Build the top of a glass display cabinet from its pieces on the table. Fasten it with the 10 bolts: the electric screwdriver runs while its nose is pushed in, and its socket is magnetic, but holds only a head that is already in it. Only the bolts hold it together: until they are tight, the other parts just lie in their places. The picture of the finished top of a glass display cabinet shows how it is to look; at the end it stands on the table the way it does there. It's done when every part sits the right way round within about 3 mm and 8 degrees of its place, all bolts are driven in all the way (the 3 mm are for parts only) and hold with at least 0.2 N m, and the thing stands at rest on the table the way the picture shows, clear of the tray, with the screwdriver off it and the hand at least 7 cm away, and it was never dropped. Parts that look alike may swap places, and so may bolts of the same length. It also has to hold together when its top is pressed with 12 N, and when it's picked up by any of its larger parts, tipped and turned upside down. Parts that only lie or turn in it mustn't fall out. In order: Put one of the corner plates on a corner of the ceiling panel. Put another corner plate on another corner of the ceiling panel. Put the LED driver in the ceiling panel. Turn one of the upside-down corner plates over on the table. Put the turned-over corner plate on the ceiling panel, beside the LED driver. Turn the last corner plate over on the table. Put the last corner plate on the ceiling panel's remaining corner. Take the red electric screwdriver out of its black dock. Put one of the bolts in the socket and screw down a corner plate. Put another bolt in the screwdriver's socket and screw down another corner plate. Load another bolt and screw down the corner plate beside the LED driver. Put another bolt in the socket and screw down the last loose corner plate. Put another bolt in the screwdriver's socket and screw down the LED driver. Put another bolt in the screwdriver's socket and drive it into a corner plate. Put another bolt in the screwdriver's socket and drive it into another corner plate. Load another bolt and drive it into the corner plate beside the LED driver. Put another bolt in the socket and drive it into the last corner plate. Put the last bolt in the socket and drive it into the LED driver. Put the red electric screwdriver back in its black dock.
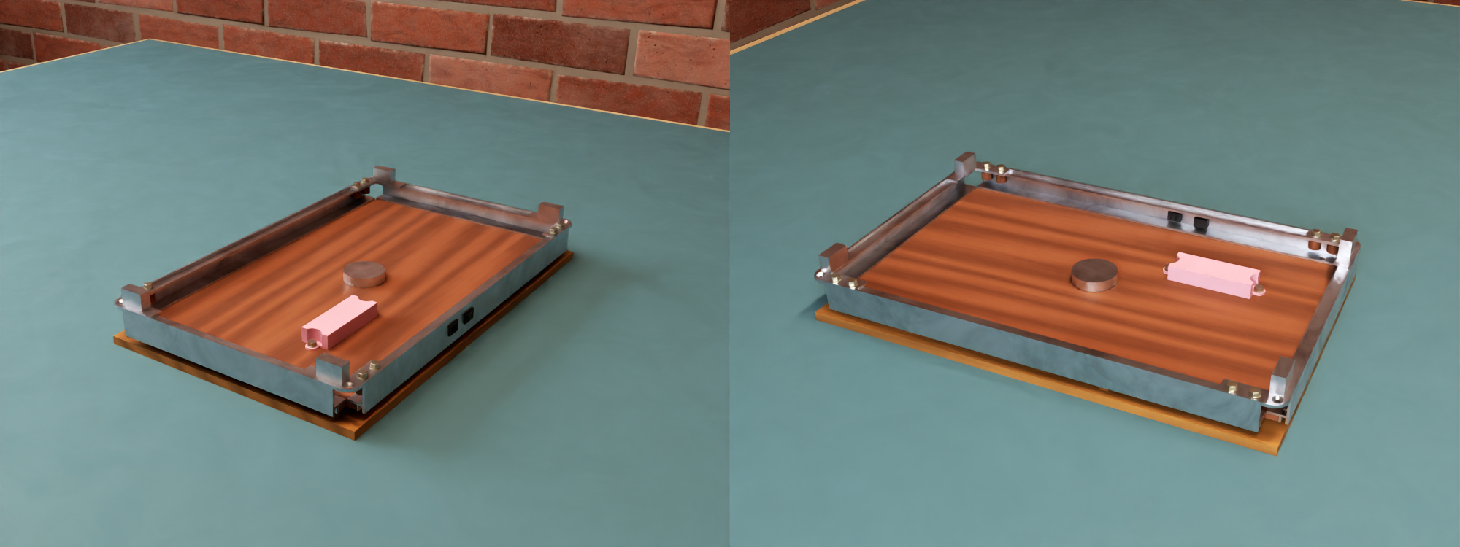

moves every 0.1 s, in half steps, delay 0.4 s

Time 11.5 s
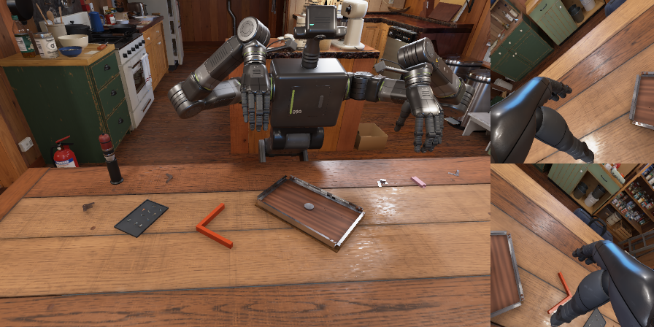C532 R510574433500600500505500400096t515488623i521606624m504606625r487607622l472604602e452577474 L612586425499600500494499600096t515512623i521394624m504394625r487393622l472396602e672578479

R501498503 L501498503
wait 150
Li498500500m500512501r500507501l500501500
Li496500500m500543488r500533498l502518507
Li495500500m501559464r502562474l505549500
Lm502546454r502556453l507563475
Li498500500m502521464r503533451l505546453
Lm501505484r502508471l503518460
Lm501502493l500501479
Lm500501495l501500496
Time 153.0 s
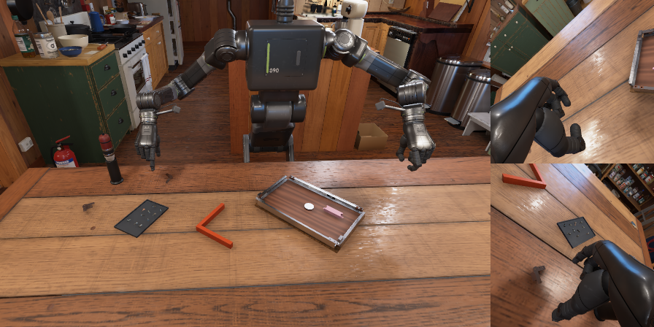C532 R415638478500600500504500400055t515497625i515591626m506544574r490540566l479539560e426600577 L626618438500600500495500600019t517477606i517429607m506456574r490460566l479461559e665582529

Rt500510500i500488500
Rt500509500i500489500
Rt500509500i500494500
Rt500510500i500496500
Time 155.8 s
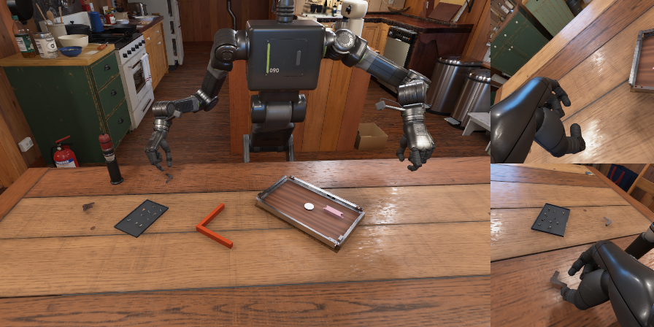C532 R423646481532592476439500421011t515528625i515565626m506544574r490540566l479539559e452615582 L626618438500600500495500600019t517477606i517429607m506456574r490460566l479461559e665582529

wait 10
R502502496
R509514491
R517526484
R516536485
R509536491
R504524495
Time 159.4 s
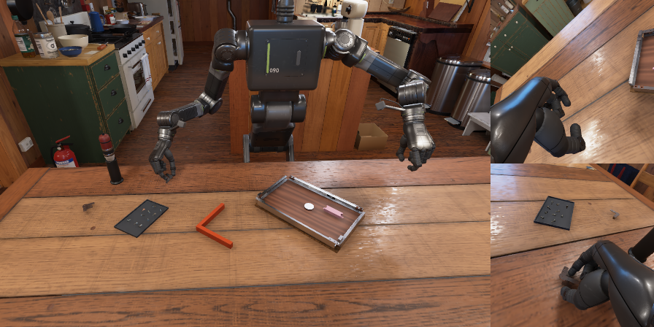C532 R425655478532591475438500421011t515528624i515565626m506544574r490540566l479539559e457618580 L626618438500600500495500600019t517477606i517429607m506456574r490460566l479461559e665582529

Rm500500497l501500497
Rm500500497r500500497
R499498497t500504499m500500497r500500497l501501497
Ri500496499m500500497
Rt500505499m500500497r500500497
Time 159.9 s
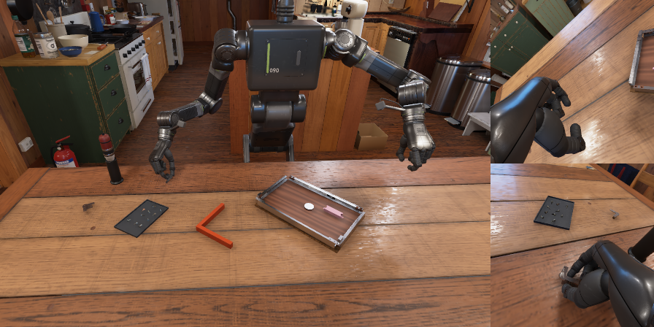C532 R425655478532591475438500421001t515535623i516558624m506544573r490540565l479539558e457618580 L626618438500600500495500600019t517477606i517429607m506456574r490460566l479461559e665582529

Ri500495499m500500497r500500497l500500498
Rm500500497l500500498
Rt501506498i501494498m500500497r500501497l500500498
Rm500500497l500501498
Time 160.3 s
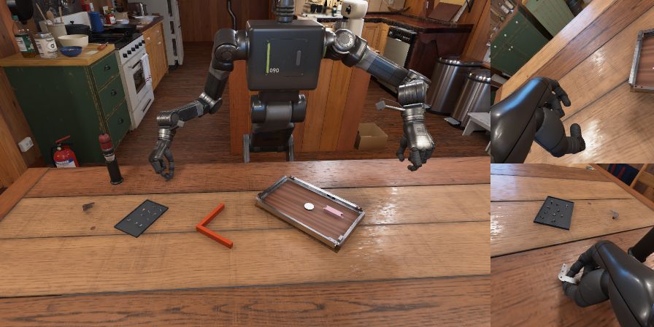C532 R425655478532591475438500421000t515536623i517557624m506544569r491540561l479540555e457618580 L626618438500600500495500600019t517477606i517429607m506456574r490460566l479461559e665582529

hold
Rm500501498r499501499
R501494498l500501500
R501490498503500504500r499502499
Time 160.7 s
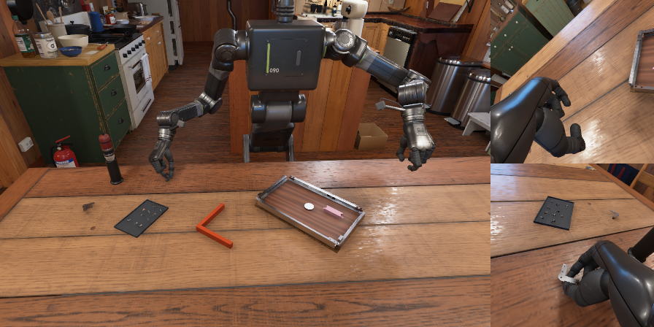C532 R425655478532591475438500421000t515537623i516556624m507544566r491540558l479540552e457618580 L626618438500600500495500600019t517477606i517429607m506456574r490460566l479461559e665582529

R502490496512498512500
R503492495522496524500
R504494495525496532500
R505496494524496534500
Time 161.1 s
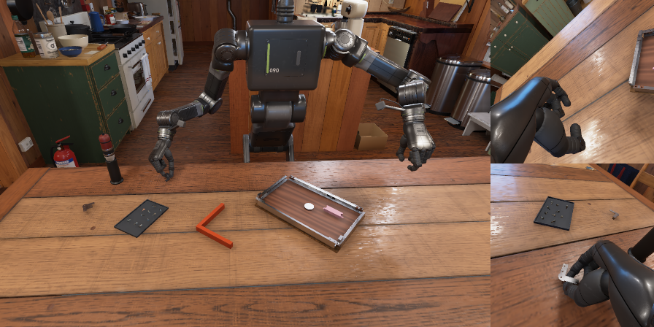C532 R425654478532591475438500421000t515537623i516556624m507545563r490541556l479541551e457618580 L626618438500600500495500600019t517477606i517429607m506456574r490460566l479461559e665582529

R507496495525496532500
R505496494525496532500
R505496494525496532500
R505498494524496534500
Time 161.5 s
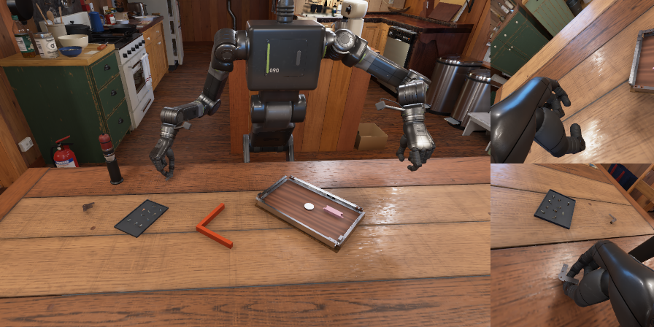C532 R425653478516598488440500420000t515537623i516556624m507545563r490543556l478542551e456619577 L626618438500600500495500600019t517477606i517429607m506456574r490460566l479461559e665582529

R506498492524496534500
R507500495524496534500
R505500494524496534500
R506502496524496534500
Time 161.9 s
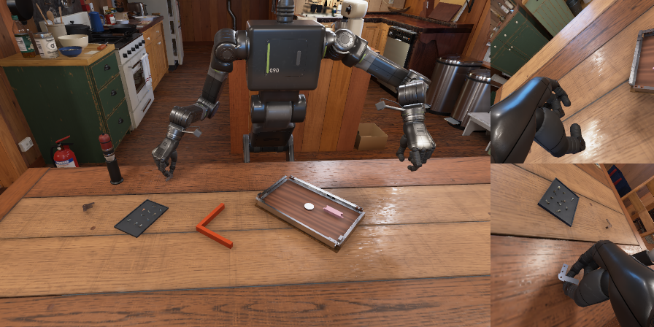C532 R426652478494600504442500419000t515537623i516556624m507545563r490543556l478542551e455621572 L626618438500600500495500600019t517477606i517429607m506456574r490460566l479461559e665582529

R505502494524496534500
R504504495519496529500
R502508496512498517500
R500512500
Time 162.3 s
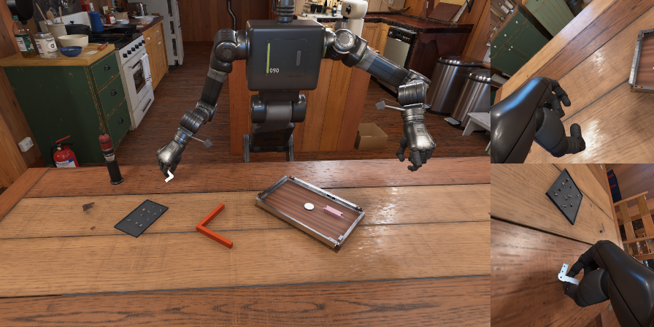C532 R426652478471594519444500417000t515537623i516556624m507545563r490543556l478542551e453623566 L626618438500600500495500600019t517477606i517429607m506456574r490460566l479461559e665582529

R500510500502500501500
hold
hold
hold
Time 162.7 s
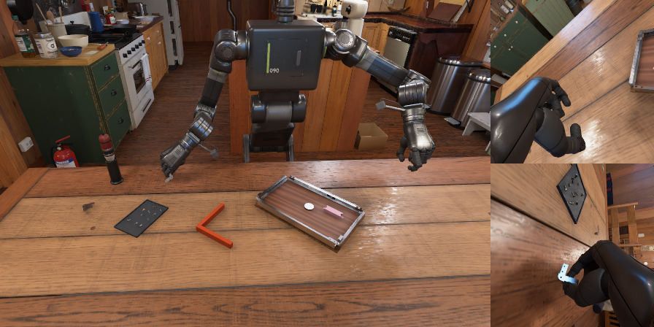C532 R426653477456585529446500416000t516537623i516556624m507545563r490543556l478542551e453624561 L626618438500600500495500600019t517477606i517429607m506456574r490460566l479461559e665582529

Ri501495499
Rt500503499i500498499
Rt500499500i500501500
hold
Rt500498500i500502500
Rt500498500i500502500
Rt500497500i499503500
Rt500497500m500500502r500499502l500499501
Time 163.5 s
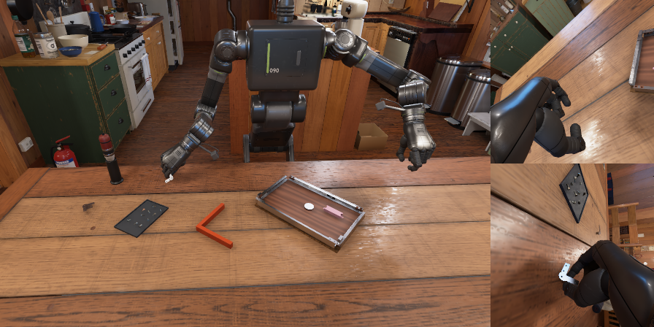C532 R426654478455585529446500416001t515536623i516557624m507545563r490543556l478542551e453624561 L626618438500600500495500600019t517477606i517429607m506456574r490460566l479461559e665582529

Rt500496501i499504501m500498504r500499504
Rt500496501i500504501m500499508r500499503l501498505
Ri500504501m500499504r500499506l500499504
Rm500500503l500499503
Ri499501500m500500502r500499505l500500502
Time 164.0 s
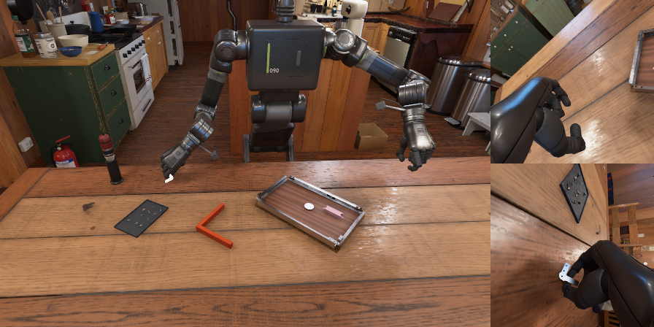C532 R426654478455585529446500416005t515533623i516560624m507545563r490542556l478542551e453624561 L626618438500600500495500600019t517477606i517429607m506456574r490460566l479461559e665582529

Rt500499500
Rm500500502r500500502l501500502
Rm500500502
Rm499500502r500500501l500500502
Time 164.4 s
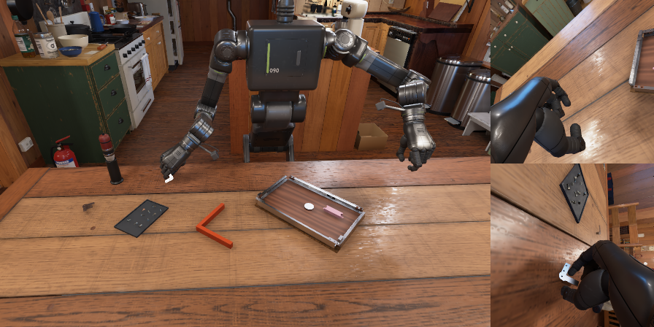C532 R426654478455585529446500416010t515529624i516565625m507544569r490541563l478540556e453624561 L626618438500600500495500600019t517477606i517429607m506456574r490460566l479461559e665582529

Rm499500502
Rm500500502
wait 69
R498500499498500499500
R497498501492500489500
R496496503484502479500
R494492504479504470500
R494492504478504467500
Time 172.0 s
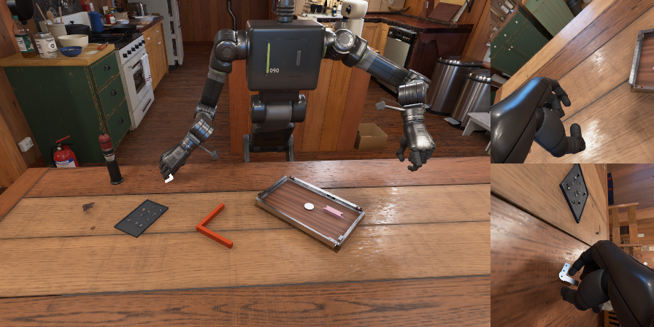C532 R426654478455585529446500416011t515528624i515565625m507543574r490540566l478540559e453624561 L626618438500600500495500600019t517477606i517429607m506456574r490460566l479461559e665582529

R494492504476504466500
R494494504475504468500
R493494505475506468500
R493494505475504468500
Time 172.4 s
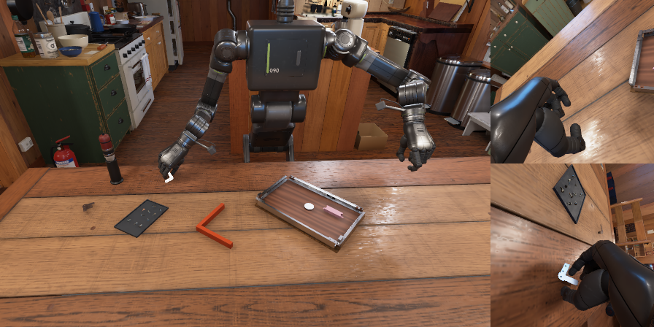C532 R426653478469593520444499417011t515528624i515565625m507543574r490540566l478540559e454623566 L626618438500600500495500600019t517477606i517429607m506456574r490460566l479461559e665582529

R493496505476504466500
R493496505476504466500e499484535
R493496505476506466500
R493496505475504468500
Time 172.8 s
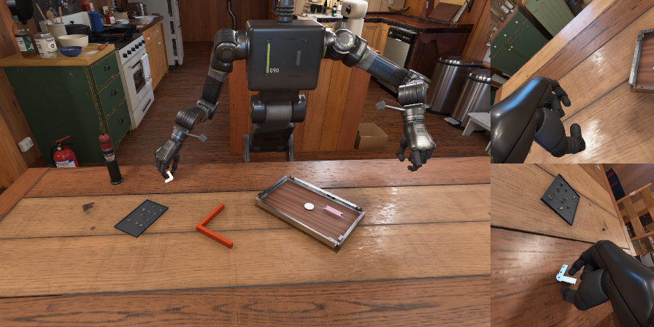C532 R426652478491600504441498419011t515528624i515565625m507543574r490540566l478540559e455621573 L626618438500600500495500600019t517477606i517429607m506456574r490460566l479461559e665582529

R494498504475504468500
R492498503475504468500
R495498502476504466500
R495500502477504469500
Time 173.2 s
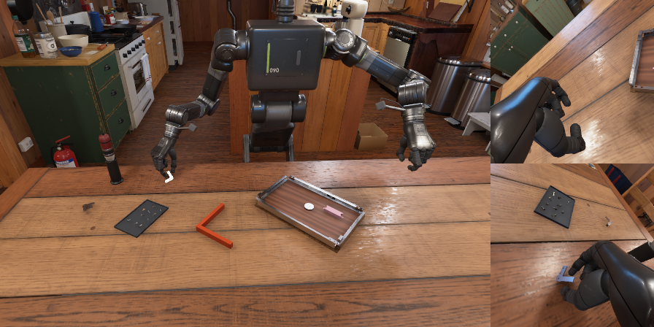C532 R426652479511599490439499421011t515528624i515565625m507543574r490540566l478540559e455619577 L626618438500600500495500600019t517477606i517429607m506456574r490460566l479461559e665582529

R496512503483504476500
R497526501489504486500
R500524500
R502512496
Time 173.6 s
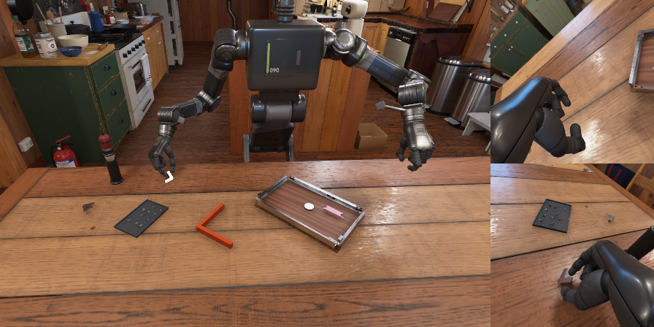C532 R425651479532591473437499422011t515528624i515565625m507543574r490540566l478540559e455616582 L626618438500600500495500600019t517477606i517429607m506456574r490460566l479461559e665582529

hold
hold
hold
Rt500502500i500498500
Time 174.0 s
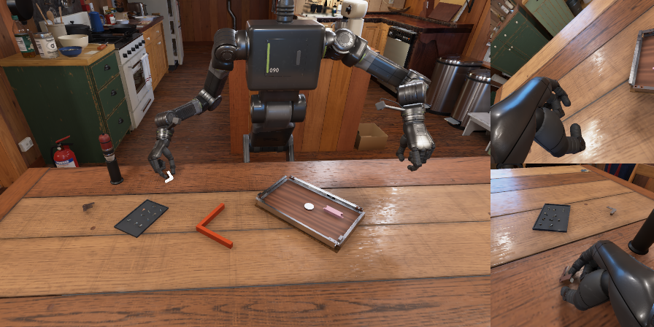C532 R425654479542584465435500424011t515528624i515565625m507543574r490540566l478540559e457616584 L626618438500600500495500600019t517477606i517429607m506456574r490460566l479461559e665582529

Rt500504500i501496500
hold
Rt500504500i501496500
Ri500497499
Rt501507498i501493498m500500497r500500497l501500498
Rt501509497i501491497
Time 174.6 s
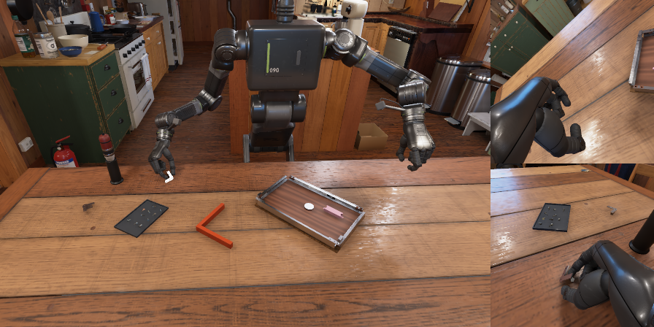C532 R425655479541584465435500424007t515531624i515563625m507543574r490540566l478540559e457616584 L626618438500600500495500600019t517477606i517429607m506456574r490460566l479461559e665582529

Ri501493498m500500497r500500497l501501497
Rm500500497r500500497
Rt500504499m500500497r500500497l500500498
Rm500500497r500500497l500500498
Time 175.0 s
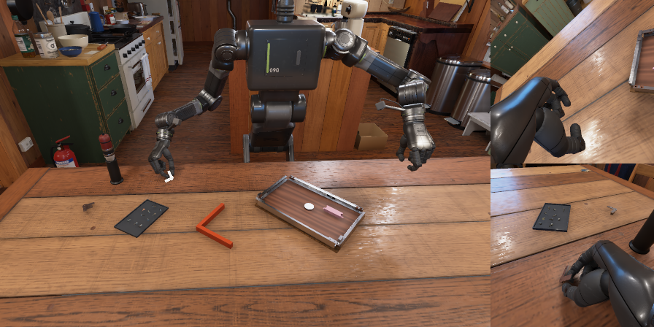C532 R425655479541584465435500424000t516537623i516557624m507543572r490540564l479540558e457616584 L626618438500600500495500600019t517477606i517429607m506456574r490460566l479461559e665582529

Rt500505499m500500497r500500497l500500498
Rm500500497l500501498
Ri501495499m500500497r500501497l500501498
Ri501494498m500500497l500501498
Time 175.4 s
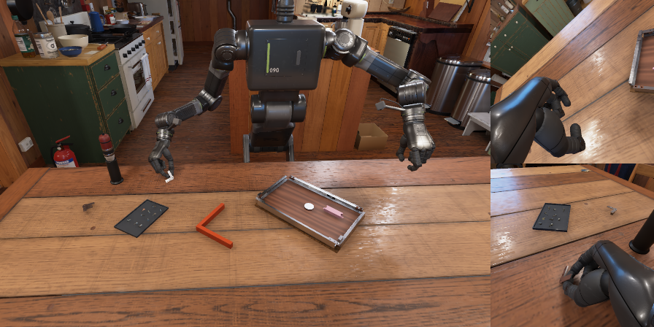C532 R425655479541584465435500424000t516537623i516556624m507543569r490540561l479540555e457616584 L626618438500600500495500600019t517477606i517429607m506456574r490460566l479461559e665582529

Rl500501498
Rt501506498m500501498r500501499
Rr500501499
R498498499
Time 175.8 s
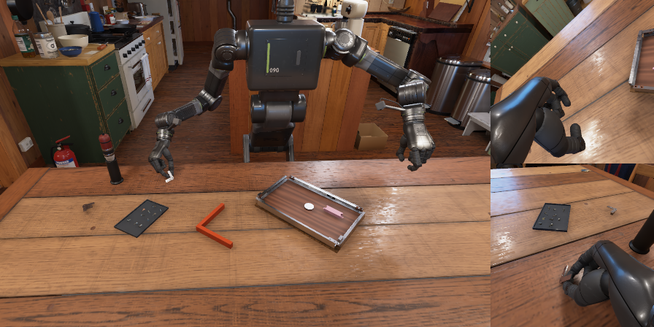C532 R425655479541584465435500424000t515537623i517556624m507544565r490541558l478541553e457616584 L626618438500600500495500600019t517477606i517429607m506456574r490460566l479461559e665582529

R498492499r500501499
R501488498503498504500
R502488496514498513500
R503490495520496523500
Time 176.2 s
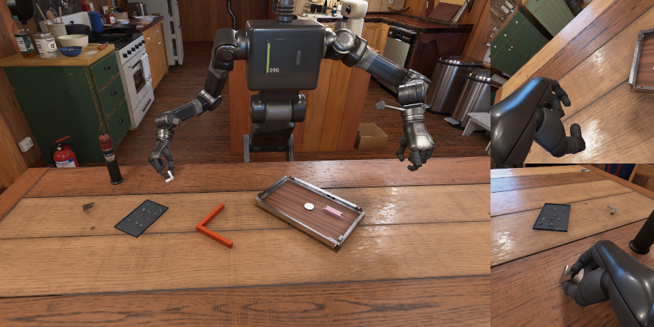C532 R425655479541584465435500424000t516537623i517556624m507545563r490542557l478542551e457616584 L626618438500600500495500600019t517477606i517429607m506456574r490460566l479461559e665582529

R503490493524496529500r499501500
R503492495526496530500
R503492493526496530500
R503494493524496529500
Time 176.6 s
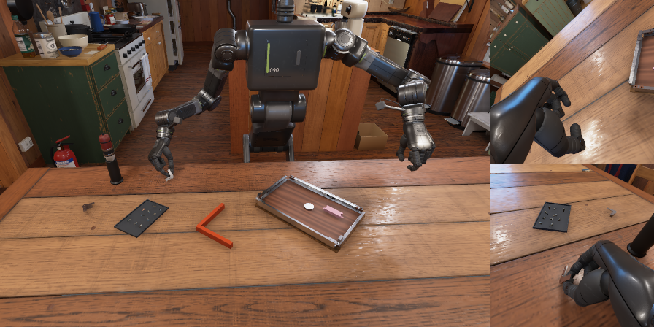C532 R425653479537588470436501423000t516537623i517556624m507545563r490542556l478542551e456616583 L626618438500600500495500600019t517477606i517429607m506456574r490460566l479461559e665582529

R505494494524496529500
R505494494523498531500
R505496494525496532500
R508496493523496531500
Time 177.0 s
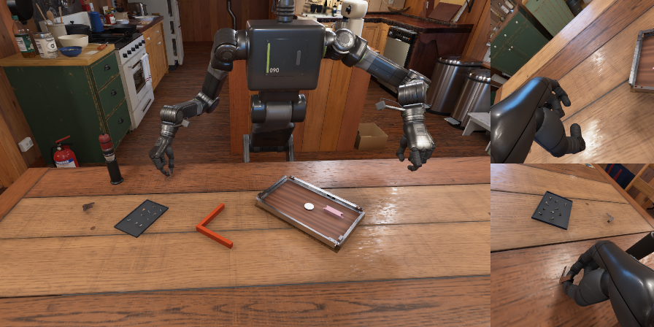C532 R425652479518597486438500421000t516537623i517556624m507545563r490543556l478542551e454617579 L626618438500600500495500600019t517477606i517429607m506456574r490460566l479461559e665582529

R507496495524496529500
R505498494524498529500
R503498493523496531500
R505502494523496531500
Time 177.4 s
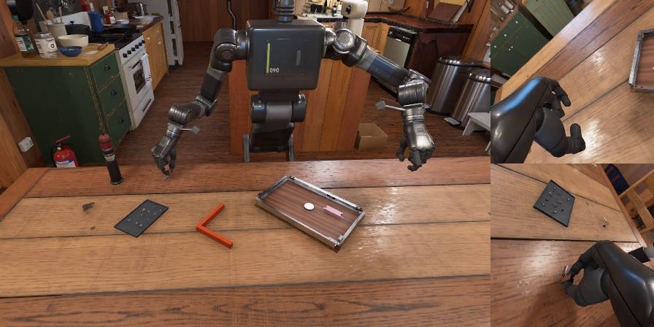C532 R425651479497600502440500420000t516537623i517556624m507545563r490543556l478542551e452619574 L626618438500600500495500600019t517477606i517429607m506456574r490460566l479461559e665582529

R506502496523496531500
R506502496523496531500
R506502496523496531500
R504502495523496531500
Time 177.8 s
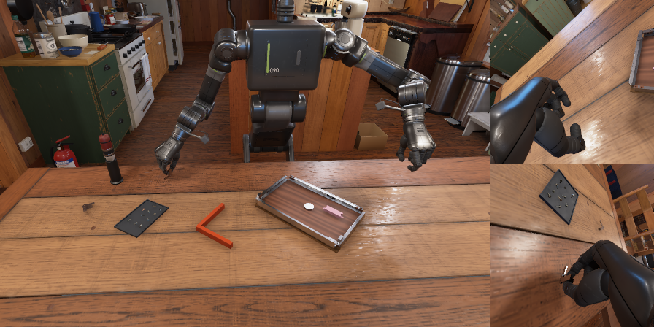C532 R426650478476596517442500419000t516537623i517556624m507545563r490543556l478542551e450621567 L626618438500600500495500600019t517477606i517429607m506456574r490460566l479461559e665582529

R504504495523496531500
R504506495522496533500
R504506495520498532500
R504504497518498527500e495504473
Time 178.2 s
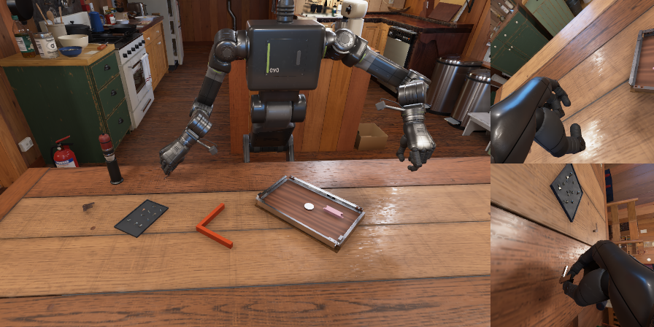C532 R426650478457585530444500417000t516537623i517556624m507545563r490543556l478542551e449622561 L626618438500600500495500600019t517477606i517429607m506456574r490460566l479461559e665582529

R503502499511498514500
hold
hold
hold
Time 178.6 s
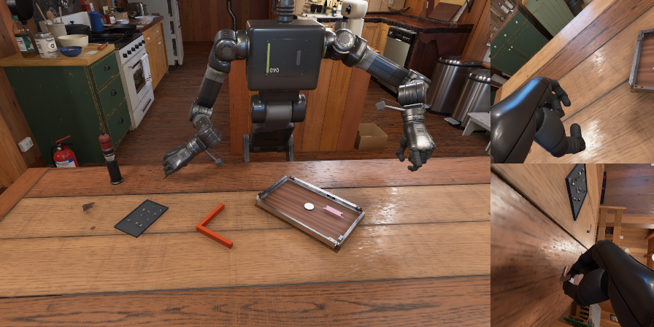C532 R426650478439568540445500416000t516537623i517556624m507545563r490543556l478542551e449623555 L626618438500600500495500600019t517477606i517429607m506456574r490460566l479461559e665582529

hold
R498504499t501504499i500495499
R499510497i500496499
R501512498495500493500t501503499
R504506497485500480500m500500501r500500501l500499501
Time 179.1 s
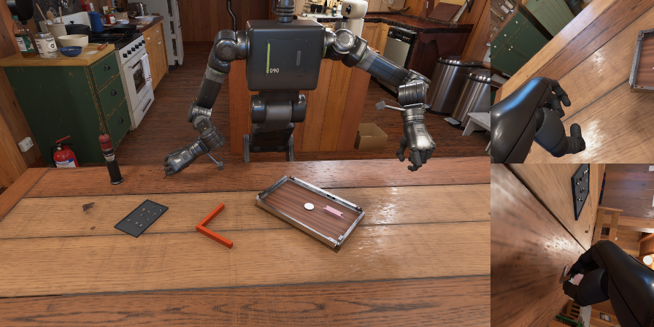C532 R427650478436564542446500416000t516537623i517556624m507545563r490543556l478542551e448623553 L626618438500600500495500600019t517477606i517429607m506456574r490460566l479461559e665582529

R503502499481500471500i501497499
R501500498478500467500m500500502r500499501l501499501
R500502500480500468500i500497499r500499501
R498502499480500468500t500503500l501500501
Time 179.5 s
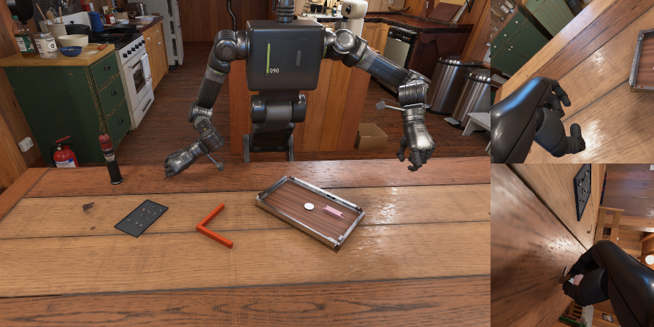C532 R427652478438567540446500416000t516537623i516556624m507545563r490543556l478542551e448623553 L626618438500600500495500600019t517477606i517429607m506456574r490460566l479461559e665582529

R499502497480500468500
R499504497480500468500
R498504499484500477500m499500501
R498502499
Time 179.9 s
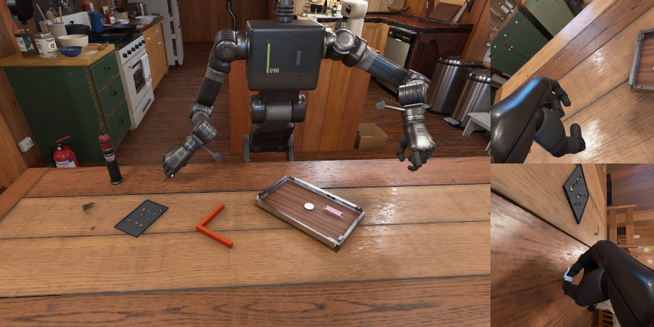C532 R428653477454584529446500416000t516537623i516556624m507544565r490542558l479541552e449622559 L626618438500600500495500600019t517477606i517429607m506456574r490460566l479461559e665582529

R498500499497500496500r500500501
hold
hold
hold
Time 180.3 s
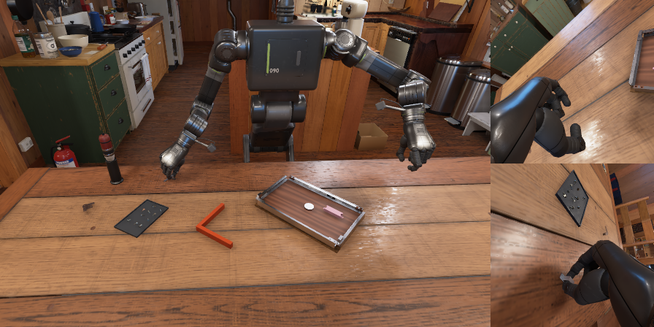C532 R428655477471594519446500416000t516538624i516556624m506544565r490542558l479541553e449621565 L626618438500600500495500600019t517477606i517429607m506456574r490460566l479461559e665582529

Rt500501500i500499500
Rt500499500i500501500
Rt500498500i500502500
Rt500497500i500502500
Rt500497500i499503500
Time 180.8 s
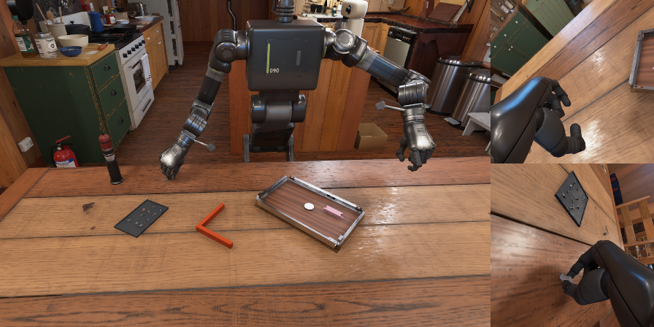C532 R428655477472594518446500416000t516538624i516556624m506544566r490542559l479541553e449621566 L626618438500600500495500600019t517477606i517429607m506456574r490460566l479461559e665582529

Rt500494500i499506500m500500502r500499502l500500502
Rt500494500m500501503r500498503
Rt499495500i499505501m500501504r500498504
Rm500498504r500498503l500500502
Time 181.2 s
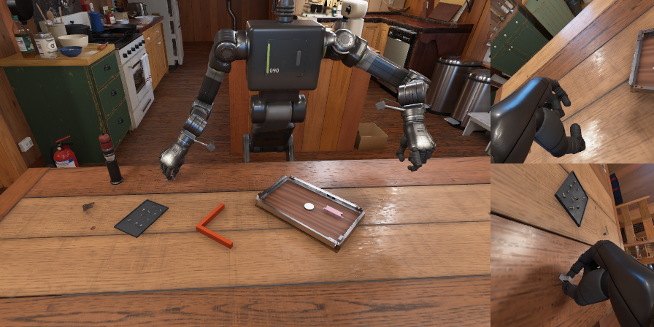C532 R428655477472594518446500416000t516536624i516557624m506545566r490542559l479541553e449621566 L626618438500600500495500600019t517477606i517429607m506456574r490460566l479461559e665582529

Ri500502501m500498504r500500502
Ri500501500m500499504r500500502l501498503
Rr500500502l501498503
Rr500500502
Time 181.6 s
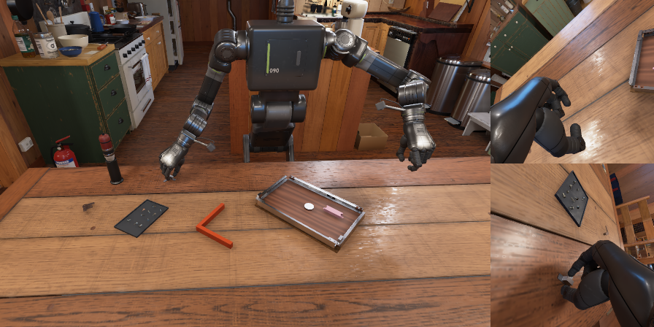C532 R428655477472594518446500416009t516529624i515563624m506545569r490540562l478541555e449621566 L626618438500600500495500600019t517477606i517429607m506456574r490460566l479461559e665582529

Rm500500501l500500502
Rr500501501
hold
hold
hold
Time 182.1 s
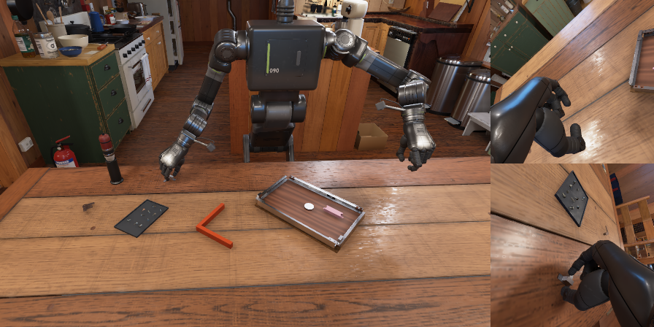C532 R428655477472594518446500416011t515528624i515566625m506543574r490540566l479539559e449621566 L626618438500600500495500600019t517477606i517429607m506456574r490460566l479461559e665582529

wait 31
R501498498
R501480498e491496496
R503458499t500499500
R510452494504492502500
R522460486506482501500
R535476479509470500500
R543490476512466499500
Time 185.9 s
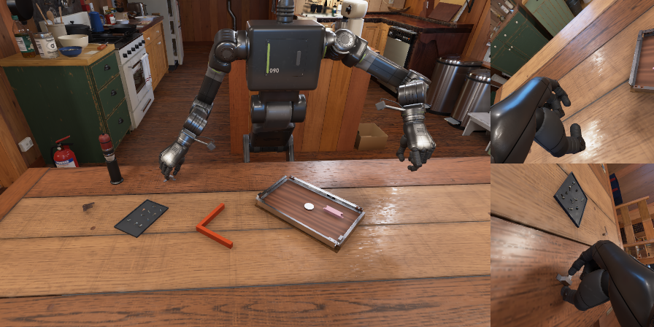C532 R429651477472594518446500416011t515528624i515566625m506543574r490540566l479539560e448620565 L626618438500600500495500600019t517477606i517429607m506456574r490460566l479461559e665582529

R546498473513462500500
R545500471514462498500
R545500471512462497500
R545500471512462499500
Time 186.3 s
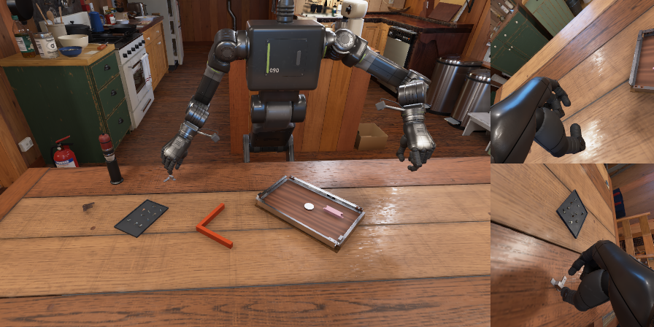C532 R433646474468593518458503409012t515528624i515566625m506543574r490540566l479539560e445620562 L626618438500600500495500600019t517477606i517429607m506456574r490460566l479461559e665582529

R545500471512462499500
R544498472512460499500
R544498472512462497500
R544498472512462499500
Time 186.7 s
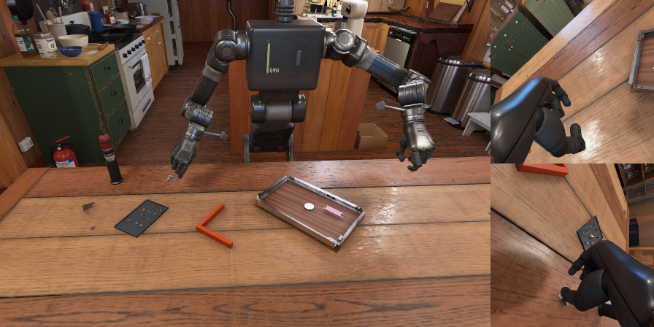C532 R443646468464591518486513402012t515528624i515566625m506543574r490540566l479539560e440619554 L626618438500600500495500600019t517477606i517429607m506456574r490460566l479461559e665582529

R544500472512462499500
R546500473512462499500
R543500476512462499500
R538500481513462500500
